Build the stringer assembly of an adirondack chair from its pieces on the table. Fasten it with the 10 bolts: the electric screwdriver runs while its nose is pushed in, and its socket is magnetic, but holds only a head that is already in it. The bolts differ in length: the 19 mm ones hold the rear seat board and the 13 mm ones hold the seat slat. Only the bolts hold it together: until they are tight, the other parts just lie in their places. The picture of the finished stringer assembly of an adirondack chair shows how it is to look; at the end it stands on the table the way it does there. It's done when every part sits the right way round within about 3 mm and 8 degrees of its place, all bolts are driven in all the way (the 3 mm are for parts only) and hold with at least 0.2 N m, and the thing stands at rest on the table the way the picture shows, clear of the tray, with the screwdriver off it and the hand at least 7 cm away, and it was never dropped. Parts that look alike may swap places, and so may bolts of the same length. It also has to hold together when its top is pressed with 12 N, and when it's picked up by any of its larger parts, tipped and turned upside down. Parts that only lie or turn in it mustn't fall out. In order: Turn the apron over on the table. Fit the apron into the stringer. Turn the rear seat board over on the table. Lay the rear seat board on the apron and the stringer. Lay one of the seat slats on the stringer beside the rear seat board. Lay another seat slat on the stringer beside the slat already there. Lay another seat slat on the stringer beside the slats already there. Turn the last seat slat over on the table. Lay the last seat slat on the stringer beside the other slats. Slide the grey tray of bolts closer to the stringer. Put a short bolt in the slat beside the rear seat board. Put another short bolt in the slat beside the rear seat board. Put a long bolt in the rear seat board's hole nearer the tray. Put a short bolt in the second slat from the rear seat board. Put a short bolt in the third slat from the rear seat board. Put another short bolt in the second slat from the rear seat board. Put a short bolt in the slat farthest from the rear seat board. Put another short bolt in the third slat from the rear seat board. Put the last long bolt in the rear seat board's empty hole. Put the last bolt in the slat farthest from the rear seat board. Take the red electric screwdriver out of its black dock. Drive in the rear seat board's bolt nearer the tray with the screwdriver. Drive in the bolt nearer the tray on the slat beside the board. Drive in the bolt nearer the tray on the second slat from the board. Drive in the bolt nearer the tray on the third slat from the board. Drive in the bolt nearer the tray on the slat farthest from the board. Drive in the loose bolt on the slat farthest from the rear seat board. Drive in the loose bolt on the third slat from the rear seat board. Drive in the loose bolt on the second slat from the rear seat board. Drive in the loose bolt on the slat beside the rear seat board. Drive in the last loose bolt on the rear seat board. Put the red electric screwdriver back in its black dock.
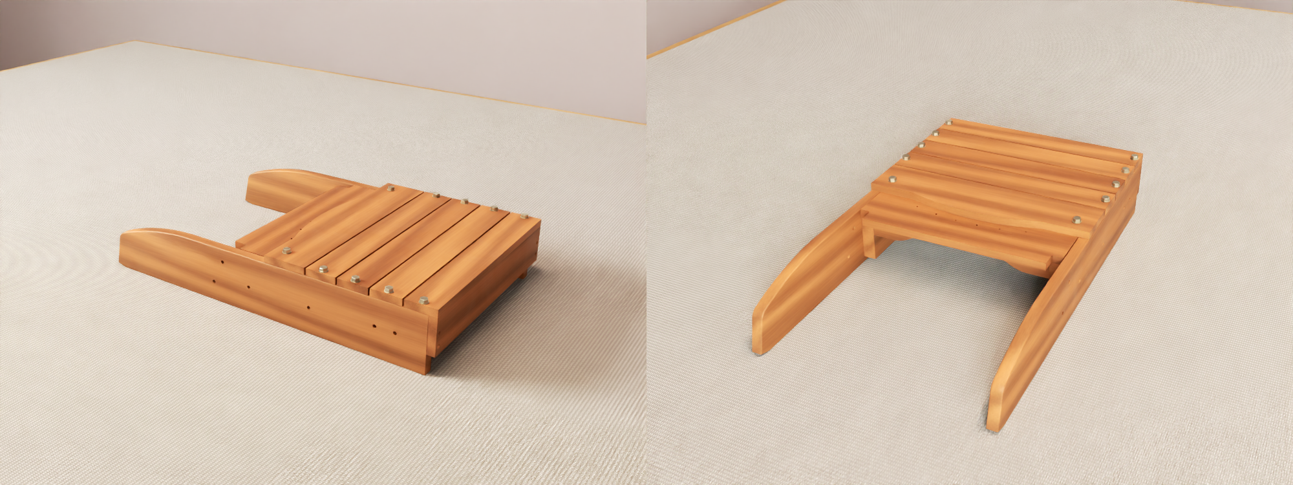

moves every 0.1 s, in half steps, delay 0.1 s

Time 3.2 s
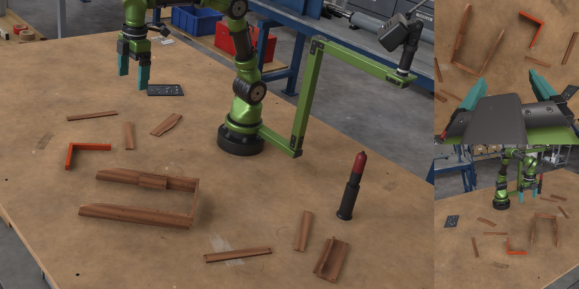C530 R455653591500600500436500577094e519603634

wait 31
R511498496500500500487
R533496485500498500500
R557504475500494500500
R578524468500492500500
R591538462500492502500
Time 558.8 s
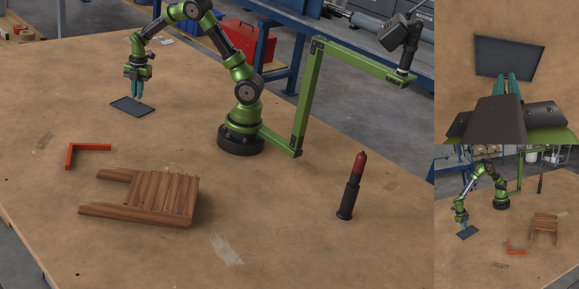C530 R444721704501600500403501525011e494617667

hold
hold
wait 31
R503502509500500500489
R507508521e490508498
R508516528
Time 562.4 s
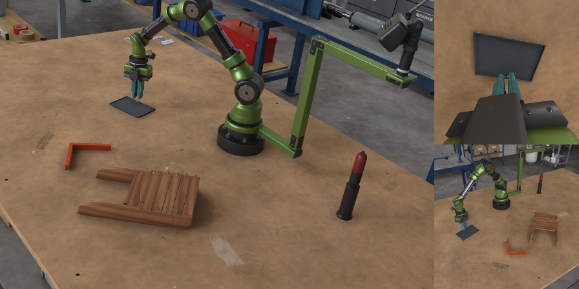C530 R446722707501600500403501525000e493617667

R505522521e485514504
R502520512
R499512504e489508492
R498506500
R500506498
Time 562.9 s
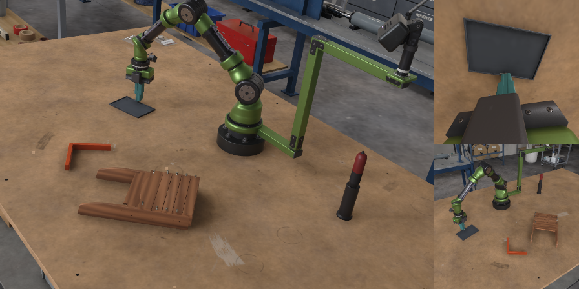C530 R446726709501600500403501525000e490620667

R502506500
R502506500
R500504500
R500504500
hold
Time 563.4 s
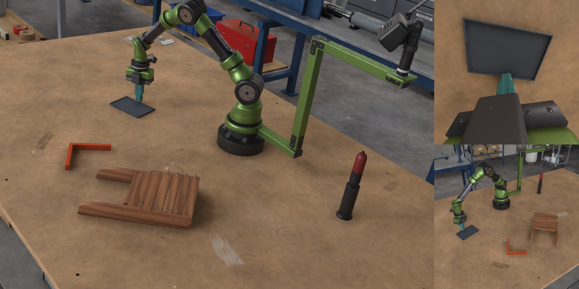C530 R446726709500600500403500525000e490621667

hold
hold
hold
R499504494
R496504485
R495504479
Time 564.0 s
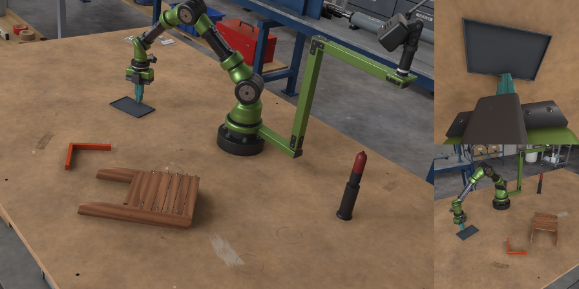C530 R446726708500600500403500525000e490621666

R498504477
R498504477
R498504477500500500500
R498504477
R497504479
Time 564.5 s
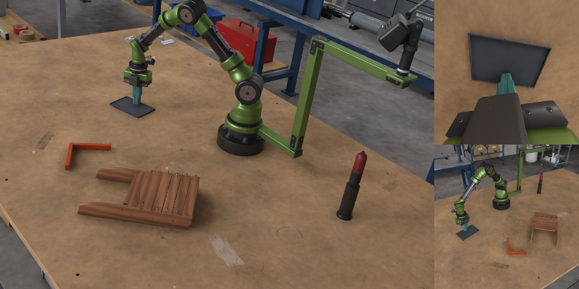C530 R444726702500600500403500525000e490619663

R498504488
R499504494
hold
hold
hold
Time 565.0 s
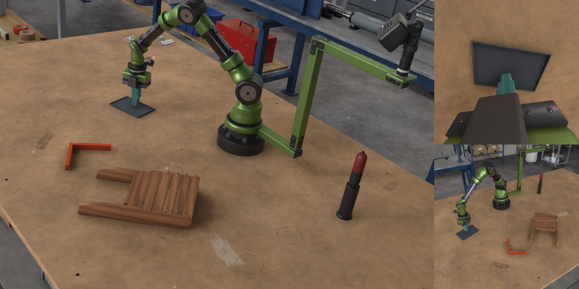C530 R444727701500600500403500526000e490619662

R500500498500500500514
R499486494500500500511
R495470491
R494462485
R493468483
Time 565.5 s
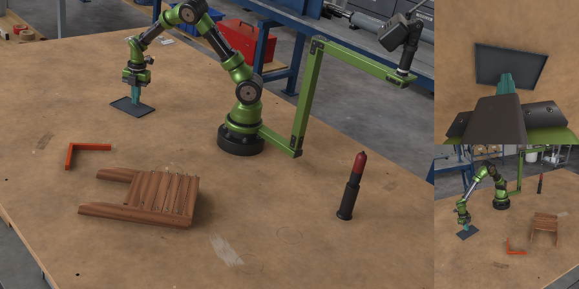C530 R443721699500600500403500526014e492617661

R496482487
hold
hold
R500500500500500500507
hold
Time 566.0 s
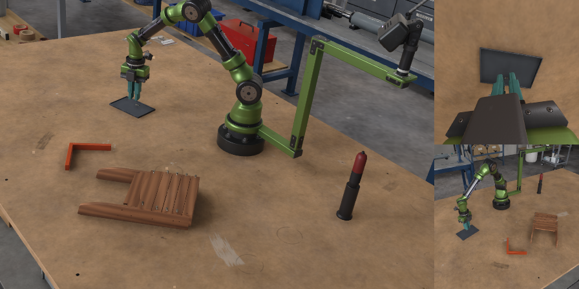C530 R443719697500600500403500526011e493616659

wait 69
R500498500500500500503
R500480500
R498458500
R498464500
hold
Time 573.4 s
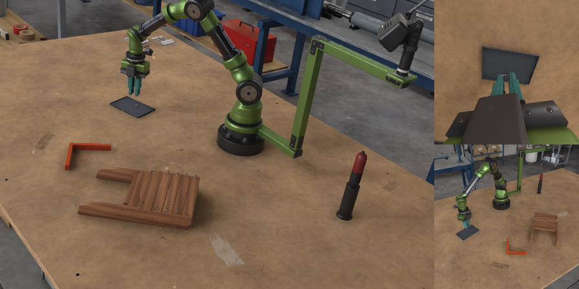C530 R443713697500600501403500526014e496614659

hold
hold
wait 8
R500500500500504500500
R500500500500508500500
R502500500500512500500
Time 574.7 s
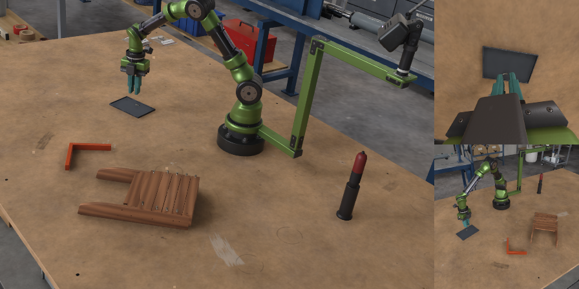C530 R442713697500600500404500528014e496614659

R502502500500516500500
R502502500500520500500
R502502502500524500500
R504502503500528500500e501498504
R504502501500532500500
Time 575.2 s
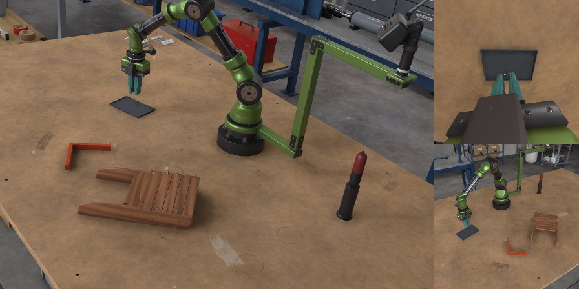C530 R443713697500600500412500547014e496614658

R504502503500536502500
R504504503500540502500e503498505
R504504501500544500500
R504504501500548500500e503498505
R504504501498550500500
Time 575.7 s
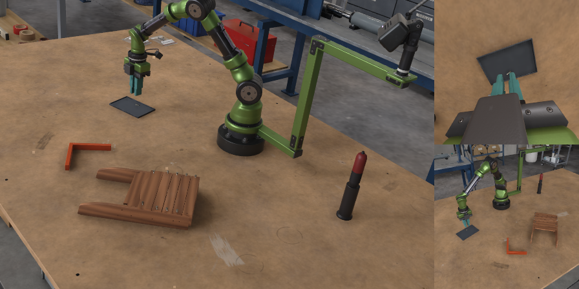C530 R444714697499600501437499577014e496613659

R506504503498552500500e503498507
R506504501500556500500
R506504503500560500500e503498505
R506504503500562502500
R508504503500564502500e505496505
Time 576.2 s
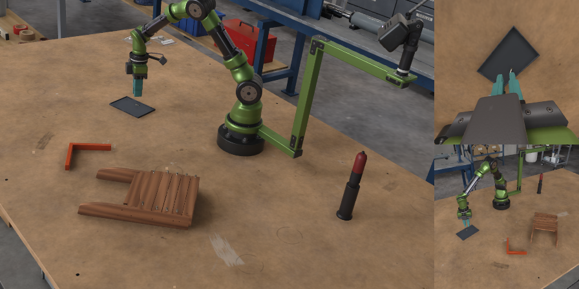C530 R445715698499600500480500598014e497613659

R506506501498564500500e505498507
R506506503498566500500e503498507
R506504503500570502500e503498505
R508504503500572502500e506496503
R508506501498572500500e503498505
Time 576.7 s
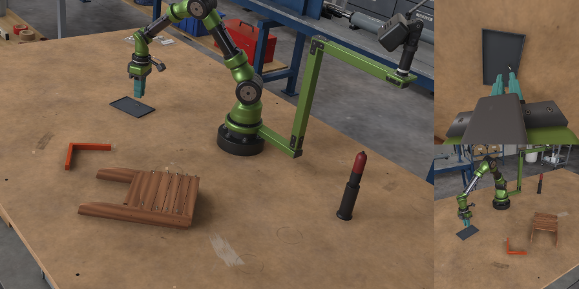C530 R448717699498600500548501588014e498612661

R506506501498572500500e501498504
R506506501498572502500e504498503
R508504501498572502500e504498503
R508504501498572500500e503498505
R508506503498574500500e503498505
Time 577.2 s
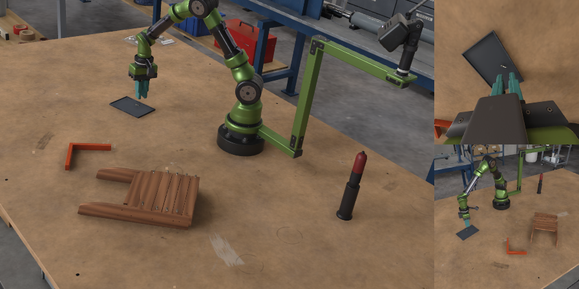C530 R449718699497600500589503545014e498612662

R508506503498572502500e503498505
R506504501498570502500e504498503
R506504499498570500500e504498503
R506504501498570500500e504498503
R506504501498568502500e504498503
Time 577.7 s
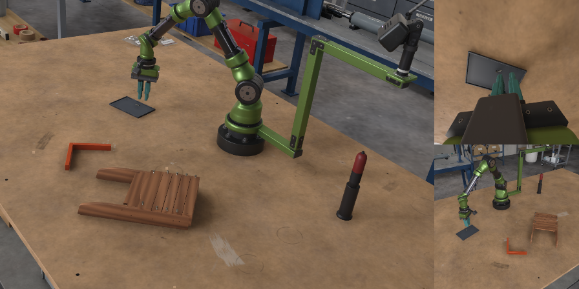C530 R451720700497600500596503473014e499612663

R508504501498566502500e504498503
R506504501498562500500e504498503
R506504501498560500500e503498505
R506504501498558502500
R506504501498556502500e504498503
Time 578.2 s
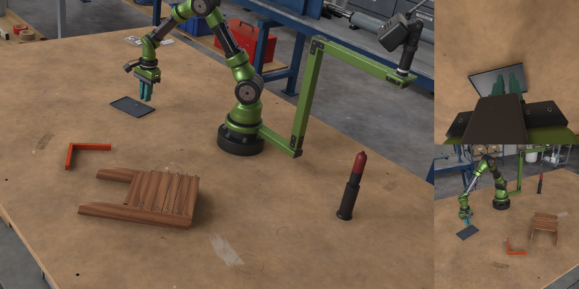C530 R453721700496600500565503424014e500611663

R504504501498552500500
R504504501498548500500e504498503
R504504499500546502500
R506502501500542502500e506498503
R504502501498538500500
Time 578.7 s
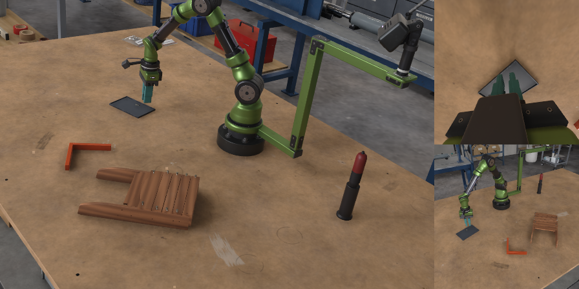C530 R454722700495600501529503404014e501611664

R502502502498536500500e501500504
R502502500498532500500
R504502501498526502500
R502502500500522502500e504498503
R502500500500518500500
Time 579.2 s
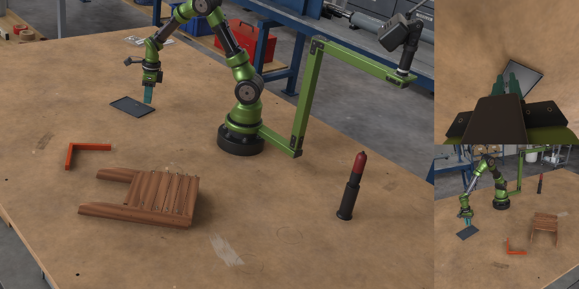C530 R455722700495600501499501400014e501611664

R502500498500514500500
R500500498500510500500
R500500500
R500500500500502500500
hold
